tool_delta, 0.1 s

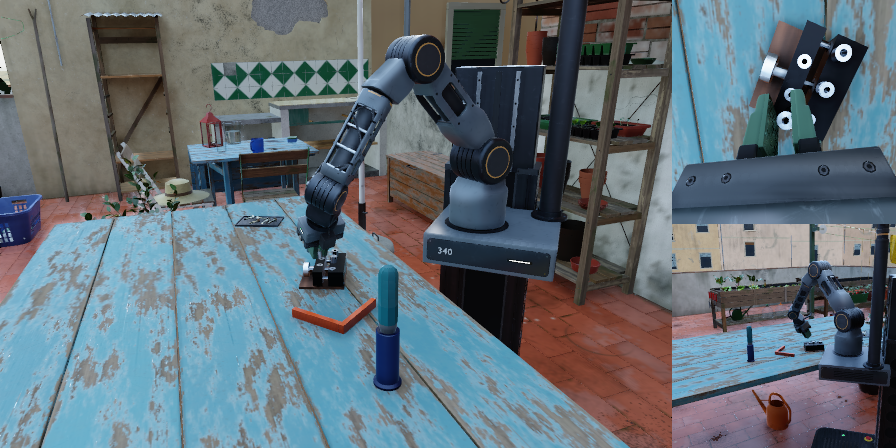R -56 421 1054, -15 85 50, 89 -10 44, 16. Base. Camera 1277, -1 32 95, 100 3 0

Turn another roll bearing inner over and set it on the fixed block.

R518515510499517508493 B500500500
